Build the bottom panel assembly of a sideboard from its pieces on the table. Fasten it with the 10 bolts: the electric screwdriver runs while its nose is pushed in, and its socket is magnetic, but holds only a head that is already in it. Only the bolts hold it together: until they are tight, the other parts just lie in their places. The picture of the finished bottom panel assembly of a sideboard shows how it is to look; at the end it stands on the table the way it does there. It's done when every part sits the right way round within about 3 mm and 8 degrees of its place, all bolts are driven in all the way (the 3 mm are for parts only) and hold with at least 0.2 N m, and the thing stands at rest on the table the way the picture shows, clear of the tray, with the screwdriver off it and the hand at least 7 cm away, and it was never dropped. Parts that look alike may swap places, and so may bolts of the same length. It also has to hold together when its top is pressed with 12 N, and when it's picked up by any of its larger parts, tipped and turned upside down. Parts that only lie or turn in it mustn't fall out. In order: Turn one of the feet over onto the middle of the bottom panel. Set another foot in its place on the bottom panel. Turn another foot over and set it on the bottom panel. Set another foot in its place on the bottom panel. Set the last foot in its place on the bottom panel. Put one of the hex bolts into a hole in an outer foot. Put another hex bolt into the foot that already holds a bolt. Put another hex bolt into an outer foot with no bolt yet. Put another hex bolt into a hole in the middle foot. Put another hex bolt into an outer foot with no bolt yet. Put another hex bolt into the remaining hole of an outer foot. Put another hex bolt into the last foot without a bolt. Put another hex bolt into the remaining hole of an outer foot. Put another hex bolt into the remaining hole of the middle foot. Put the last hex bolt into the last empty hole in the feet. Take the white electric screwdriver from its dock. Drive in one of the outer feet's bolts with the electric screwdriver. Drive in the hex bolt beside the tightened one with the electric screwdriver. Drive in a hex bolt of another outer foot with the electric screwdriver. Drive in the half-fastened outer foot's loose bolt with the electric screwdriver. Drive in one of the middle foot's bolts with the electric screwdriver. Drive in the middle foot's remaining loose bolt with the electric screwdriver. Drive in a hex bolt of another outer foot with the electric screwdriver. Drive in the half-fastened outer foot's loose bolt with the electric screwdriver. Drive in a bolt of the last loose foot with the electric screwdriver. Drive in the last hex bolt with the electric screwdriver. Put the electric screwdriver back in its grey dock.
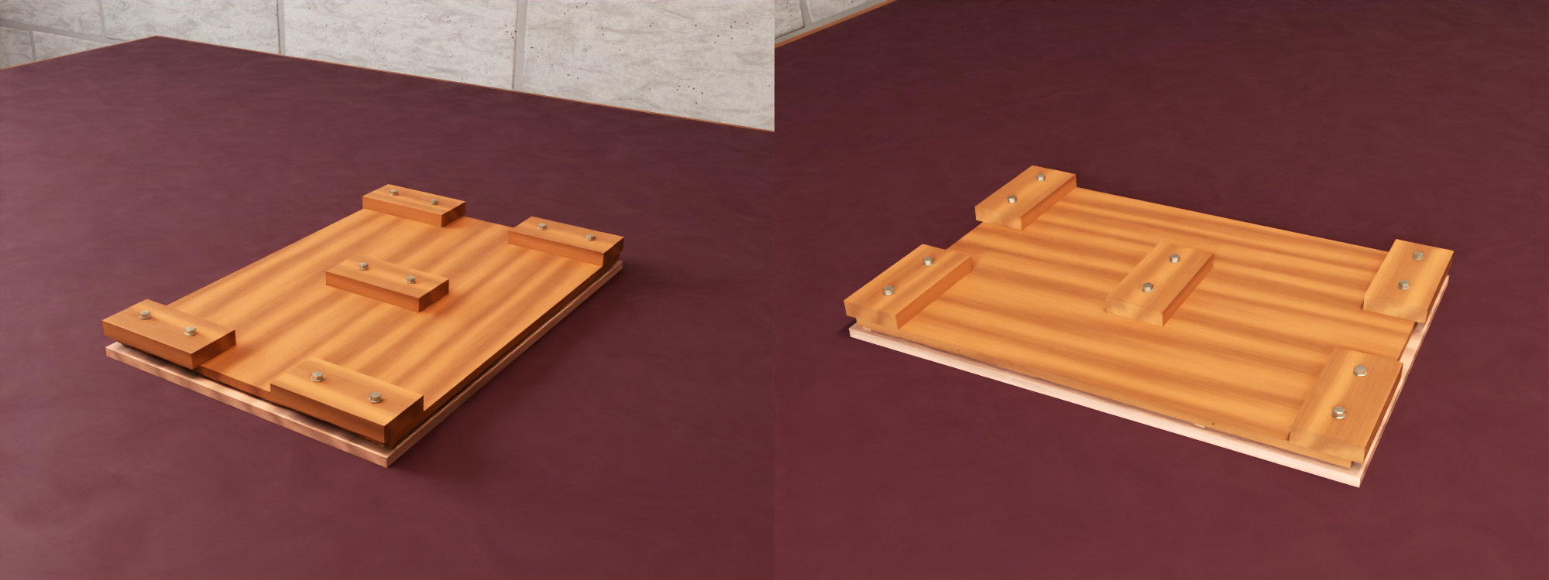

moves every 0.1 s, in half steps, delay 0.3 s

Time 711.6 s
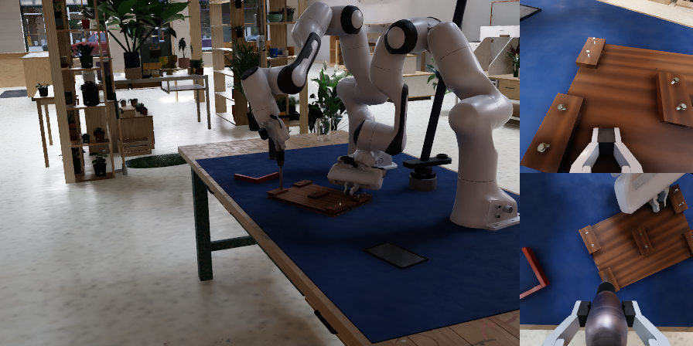C515 R519610734535593512533500406034e576501799 L576650714454558433417500556000e627515698

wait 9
R501506503
R501502503
R502496501
R500492500
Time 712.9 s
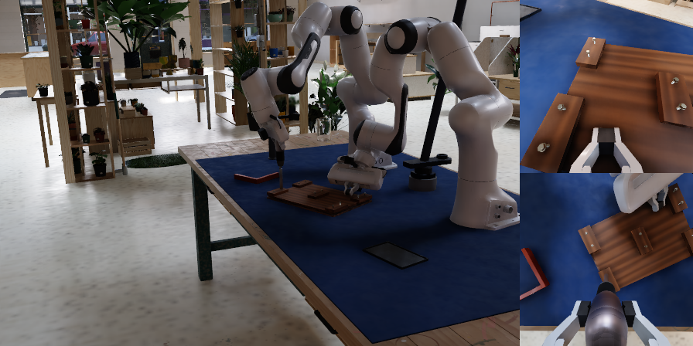C515 R519610734535593512532500405034e576501799 L576650714454558433417500556000e627515698

R500488500
R497480497
R488478490
R481484481
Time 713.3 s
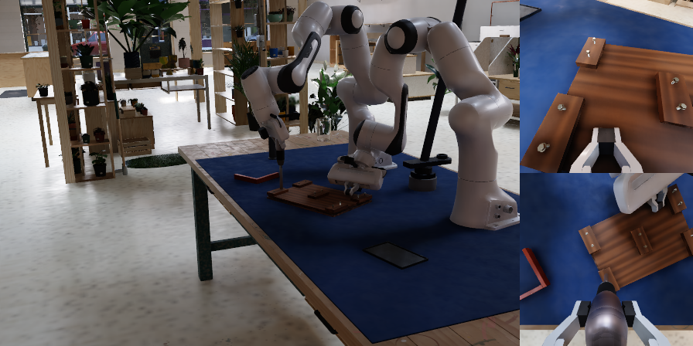C515 R519609734535593512532500405034e577501799 L576650714454558433417500556000e627515698

R476492476
R473498473
R478504478e486516479
R485508487
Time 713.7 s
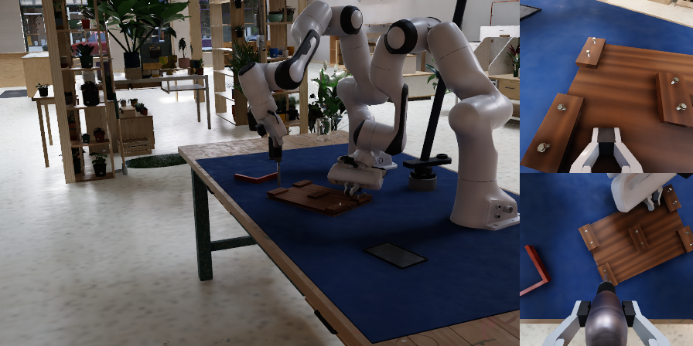C515 R516605732535593512532500405034e576501799 L576650714454558433417500556000e627515698

R492508493
R497510497
R500510500
R500508500
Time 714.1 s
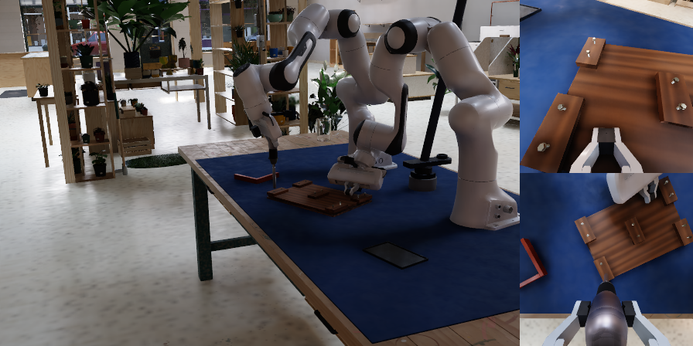C515 R512606728535593512532500405034e573504795 L576650714454558433417500556000e627515698

R500508500
hold
R500506500
R500506500
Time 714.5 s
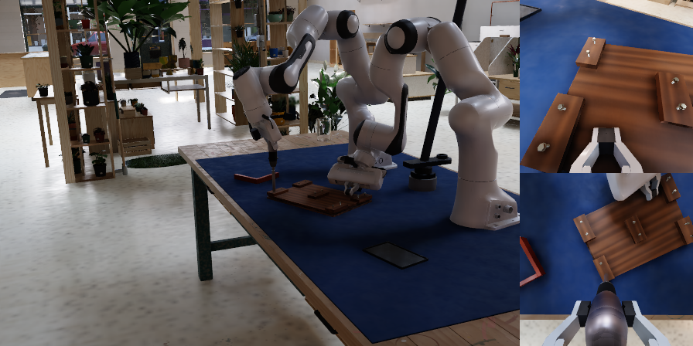C515 R512608727535593512532500405034e572505794 L576650714454558433417500556000e627515698

R500508500
hold
R502510501
R502510501
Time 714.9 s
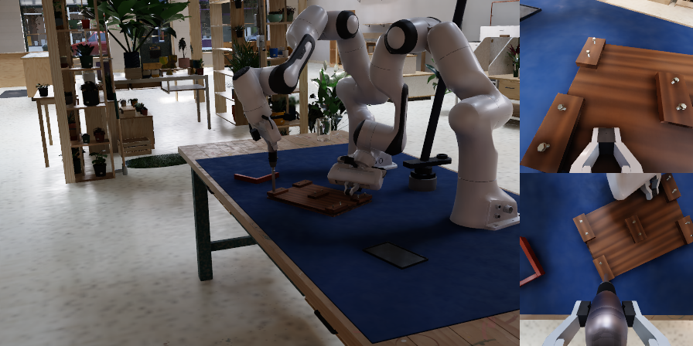C515 R512609727535593512532500405034e572505794 L576650714454558433417500556000e627515698

hold
R500508500
R500510500
hold
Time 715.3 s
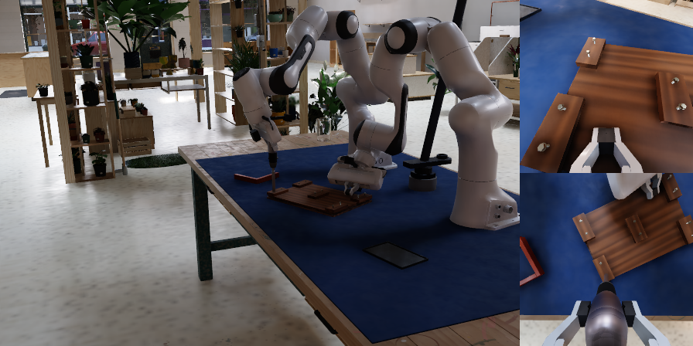C515 R512610727535593512532500405034e572506794 L576650714454558433417500556000e627515698

hold
hold
hold
hold
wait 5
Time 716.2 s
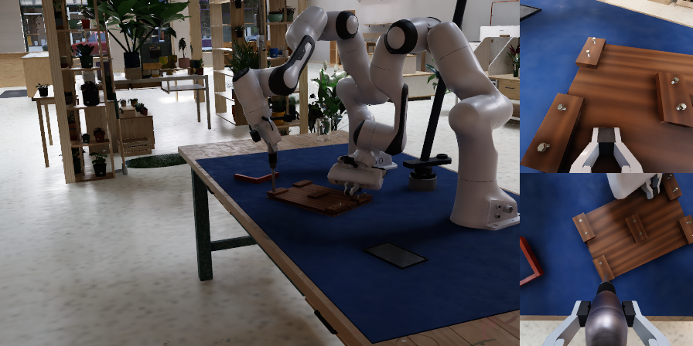C515 R512610727535593512532500405034e571506793 L576650714454558433417500556000e627515698

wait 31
R501506503
hold
R502502501
R500500500
R500494500
R501492503
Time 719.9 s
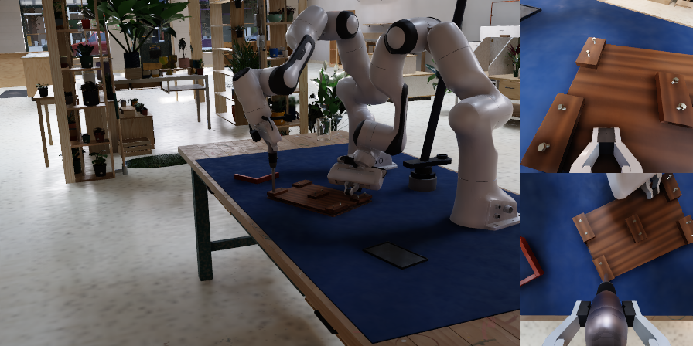C515 R512610727535593512532500405034e571506794 L576650714454558433417500556000e627515698

R502482501
R501472498
R506468494
R518472491
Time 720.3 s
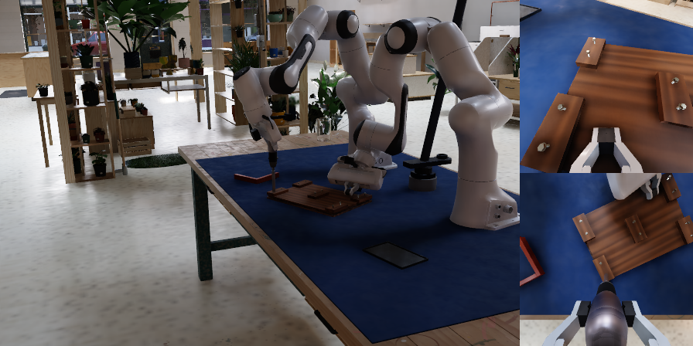C515 R512609728534593511532500405034e572505794 L576650714454558433417500556000e627515698

R536476484
R551482478
R566486471
R580492467500498500500
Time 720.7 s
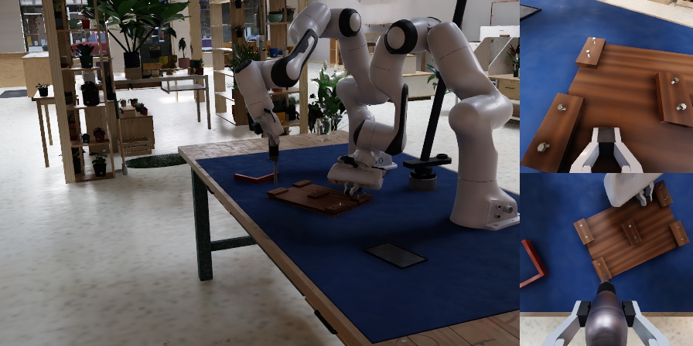C515 R515603726535593512532500405034e574504795 L576650714454558433417500556000e627515698

R589496465
R589500470
R579500477
R565498481
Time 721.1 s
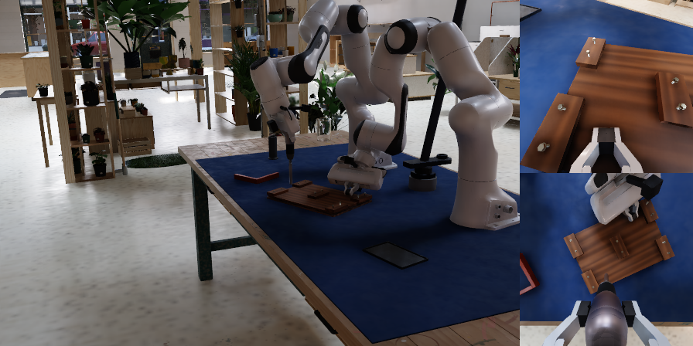C515 R530601720535593512533500406034e580500797 L576650714454558433417500556000e627515698

R544498487
R528498492
R513498498
R505498497
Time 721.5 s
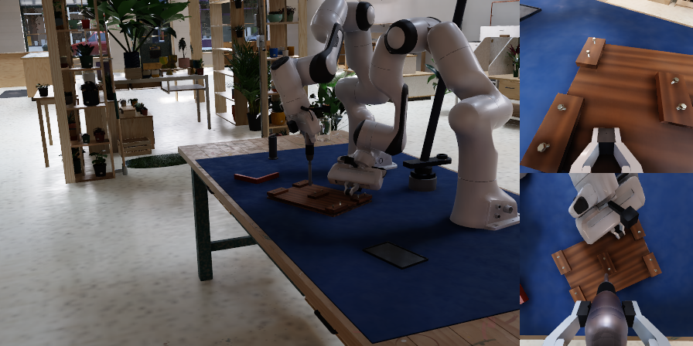C515 R545601715535593512533500406034e586498798 L576650714454558433417500556000e627515698

hold
hold
hold
hold
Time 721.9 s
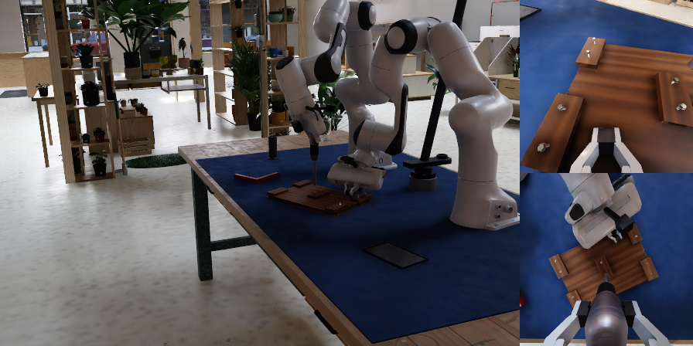C515 R548601714535593512533500406034e587497798 L576650714454558433417500556000e627515698

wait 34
R500502500
R500508500
R502516501
R502522501500502500500
R502522501
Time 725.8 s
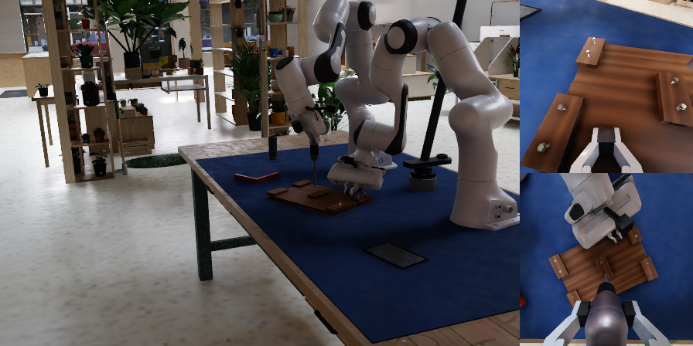C515 R548601714535593512533500406034e587498798 L576650714454558433417500556000e627515698

R500516500
R500510500
R498508499
R498506499
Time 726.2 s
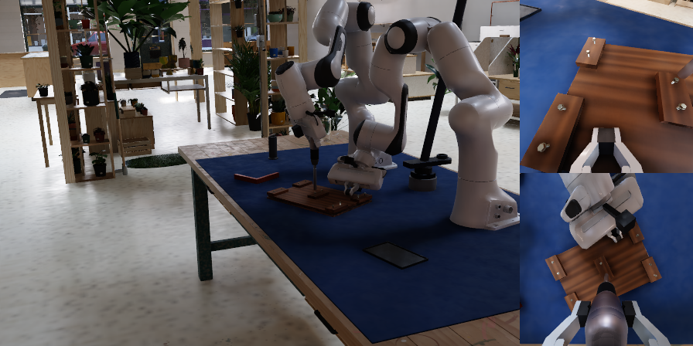C515 R548605715535593512532500405034e586498797 L576650714454558433417500556000e627515698

R498504499
R499506502
hold
R499506502
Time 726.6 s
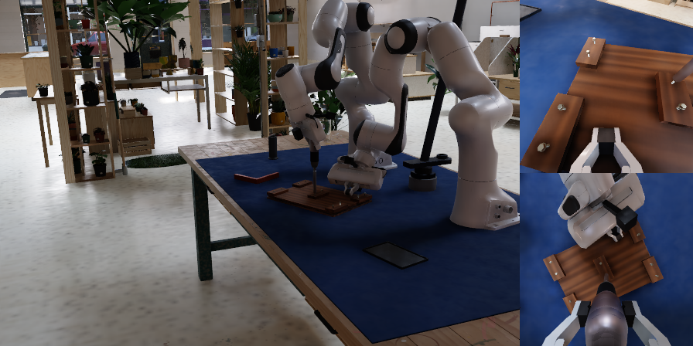C515 R548607714535593512532500405034e586499796 L576650714454558433417500556000e627515698

R500508500
hold
R500506500
R499506502
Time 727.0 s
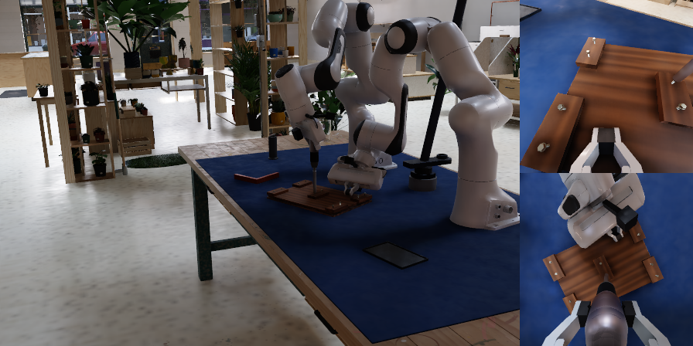C515 R548607714535593512532500405034e585499796 L576650714454558433417500556000e627515698

R499508502
hold
R500508500
hold
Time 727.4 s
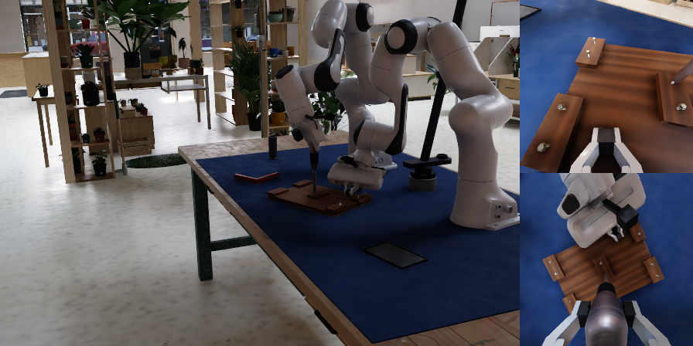C515 R548608714535593512532500405034e585499796 L576650714454558433417500556000e627515698

R502508501
hold
hold
hold
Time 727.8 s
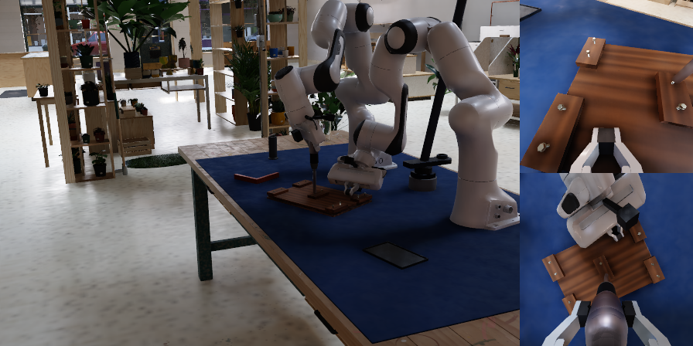C515 R548608714535593512532500405034e585499795 L576650714454558433417500556000e627515698

hold
R500508500
hold
hold
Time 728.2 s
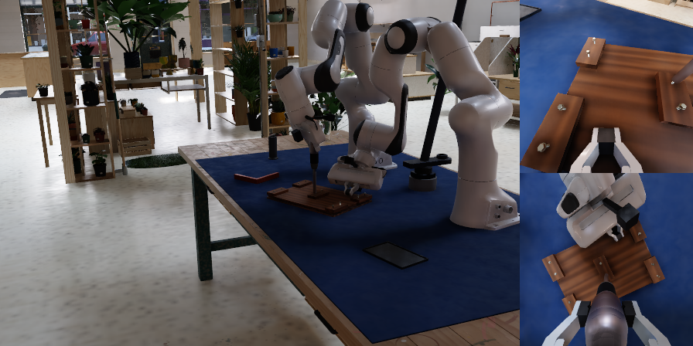C515 R548608714535593512532500405034e585499795 L576650714454558433417500556000e627515698

hold
hold
hold
hold
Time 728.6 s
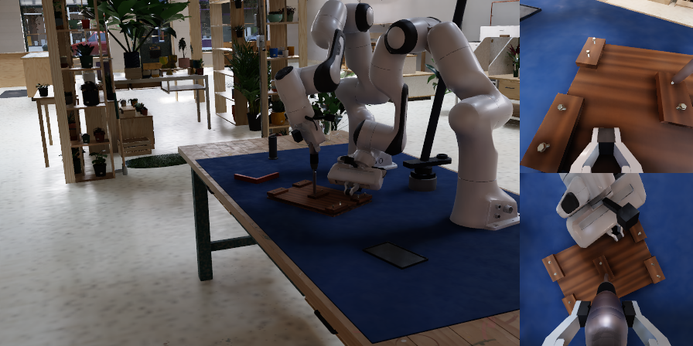C515 R548608714535593512532500405034e585499795 L576650714454558433417500556000e627515698

hold
hold
hold
hold
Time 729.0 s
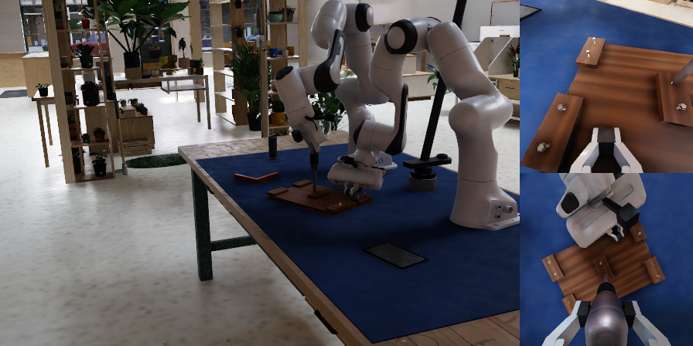C515 R548609714535593512532500405034e585499795 L576650714454558433417500556000e627515698

hold
hold
hold
hold
